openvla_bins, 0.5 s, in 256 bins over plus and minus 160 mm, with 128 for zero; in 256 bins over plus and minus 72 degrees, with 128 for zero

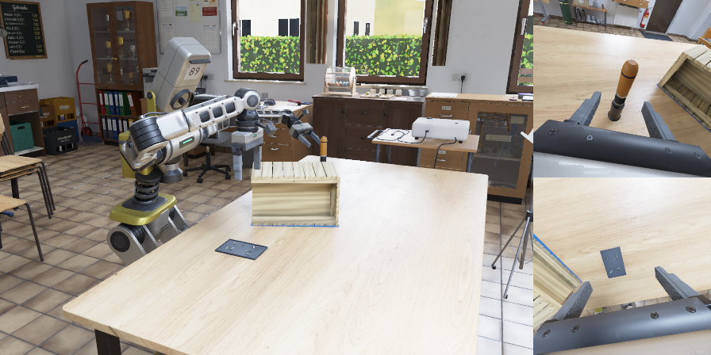R -54 -21 1330, 0 96 30, -43 27 -86, 110. L 223 -163 2137, 60 66 -45, -72 20 -66, 72. Base. Camera 662, 0 -96 -29

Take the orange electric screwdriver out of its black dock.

128 128 128 128 128 128 255 129 130 127 128 128 128 166 128 128 128
